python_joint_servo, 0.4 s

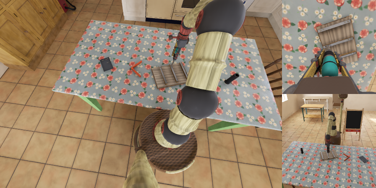R joints 30 18 26 83 1 54 81, 558 -298 932, -1 1 -100, -94 35 2, 34. Torso joints 155. Base. Camera 34 169 1623, 38 -13 -92, -31 -95 0
arm.servo_j([0.517, 0.318, 0.449, 1.456, 0.010, 0.942, 1.408])
arm.gripper.move(0.034)
torso.move(0.155)
base.move(0.000, 0.000, 0.000)

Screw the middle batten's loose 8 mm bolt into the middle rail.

arm.servo_j([0.517, 0.317, 0.448, 1.456, 0.010, 0.944, 1.408])
arm.gripper.move(0.000)
